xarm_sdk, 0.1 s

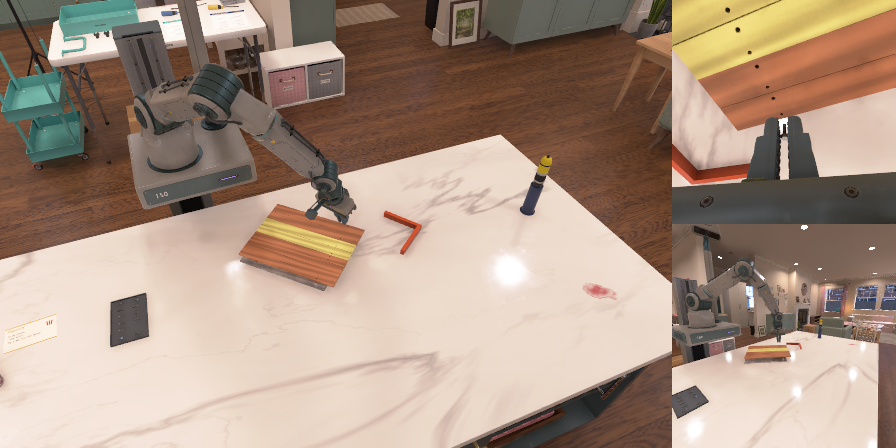R 387 419 85, -14 29 -95, -88 -47 -1, 6. Base. Camera 1300 31 1047, -66 26 -70, 38 92 -1
arm.set_servo_cartesian([387.1, 419.0, 85.2, -179.3, 18.7, -61.5])
arm.set_gripper_position(47)
base.move(0.0, 0.0, 0.0)

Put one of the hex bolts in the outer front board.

arm.set_servo_cartesian([385.8, 430.6, 72.0, -179.2, 20.1, -60.8])
arm.set_gripper_position(0)
base.move(-0.1, 0.0, 0.0)
